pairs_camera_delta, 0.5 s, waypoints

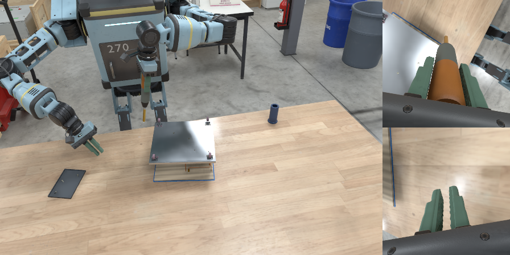R -381 97 1248, 54 71 46, -81 59 3, 11. L -176 -159 1157, -14 76 63, -37 -63 68, 34. Base. Camera 927, -4 -78 -62

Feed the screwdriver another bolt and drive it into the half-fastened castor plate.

R: position x=-52 y=+36 z=-14 rotation rx=+24.9 ry=+32.1 rz=+34.5 | L: position x=+17 y=-11 z=+35 rotation rx=-0.9 ry=+6.6 rz=-7.8 grip=-33 | base forward=+0 left=+0 turn_left=+0.0
